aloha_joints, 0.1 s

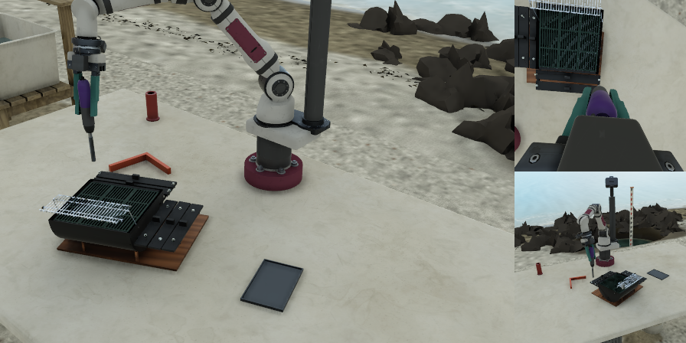R joints 36 32 68 -12 87 -90, 434 -247 278, 24 11 -97, 43 -90 1, 29. Camera 1178 902 839, -68 -55 -49, -64 77 1
[0.626, 0.555, 1.181, -0.209, 1.521, -1.566, 0.37]

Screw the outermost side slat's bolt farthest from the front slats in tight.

[0.660, 0.531, 1.205, -0.208, 1.538, -1.606, 0.00]
